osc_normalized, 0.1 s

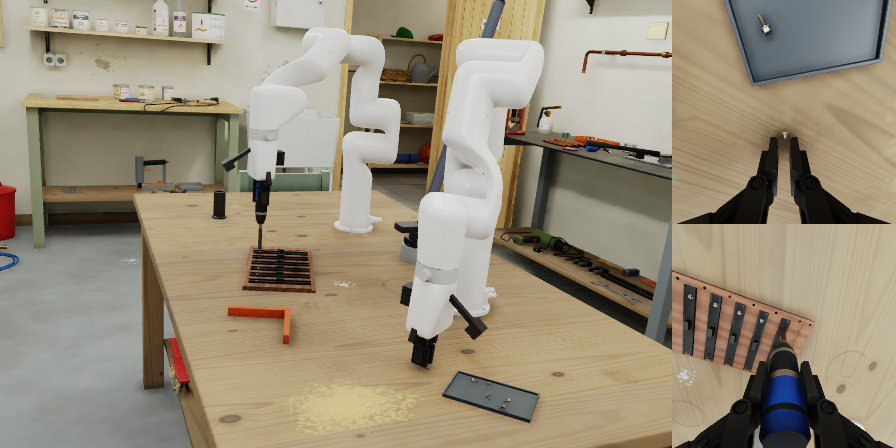R 439 -99 173, 0 -1 -100, 5 -100 1, 31. L 299 570 33, 2 -5 -100, 85 52 -1, 11. Camera 874 1490 560, -37 -89 -27, -93 36 7

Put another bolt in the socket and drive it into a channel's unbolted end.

[0.000, 0.000, 0.000, 0.000, 0.000, 0.000, 1.00, 0.000, 0.000, 0.000, 0.000, 0.000, 0.000, 0.75]
